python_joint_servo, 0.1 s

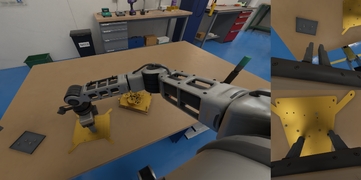R joints 72 1 -95 74 74 -80 -13, 424 58 14, 0 0 -100, 100 -3 0, 71. L joints 75 63 -66 107 87 -102 4, 419 304 194, 0 0 -100, -63 -78 0, 15. Torso joints 379. Base. Head -25 45. Camera 113 -34 494, 64 -30 -71, -42 -91 0
right.servo_j([1.257, 0.025, -1.663, 1.296, 1.291, -1.395, -0.234])
right.gripper.move(0.071)
left.servo_j([1.314, 1.101, -1.151, 1.874, 1.514, -1.785, 0.065])
left.gripper.move(0.015)
torso.move(0.379)
base.move(0.000, 0.000, 0.000)
head.move(-0.431, 0.786)

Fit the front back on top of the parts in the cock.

right.servo_j([1.254, 0.029, -1.664, 1.300, 1.288, -1.392, -0.233])
right.gripper.move(0.061)
left.servo_j([1.315, 1.100, -1.150, 1.872, 1.515, -1.786, 0.065])
head.move(-0.429, 0.785)
